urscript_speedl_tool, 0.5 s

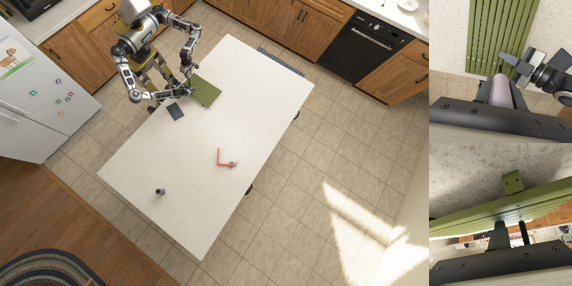R -130 1314 895, 59 57 57, -70 0 72, 0. L -162 1176 919, 0 100 0, -58 0 -81, 34. Base. Camera 1364, 3 95 30, 100 -4 0

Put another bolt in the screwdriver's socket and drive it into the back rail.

speedl(in_tool([-0.005, -0.001, -0.005, 0.00, 0.00, 0.00]), a=5) # right
rq_move(255) # right
speedl(in_tool([0.000, 0.000, -0.011, 0.00, 0.00, 0.00]), a=5) # left
rq_move(200) # left
set_base([0.000, 0.000, 0.000])
